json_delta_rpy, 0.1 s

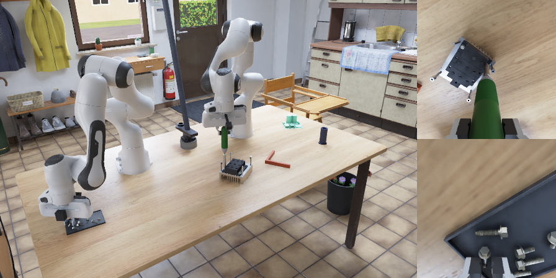R 346 -759 20, 0 -1 -100, 64 77 -1, 10. L 423 -46 247, 1 -1 -100, -42 -91 0, 30. Camera 1548 -870 845, -76 50 -41, 56 83 -3

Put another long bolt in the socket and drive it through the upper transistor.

{"right": {"position": {"x": -1.5, "y": 0.8, "z": 0.2}}, "left": {"grip": 0.00}}
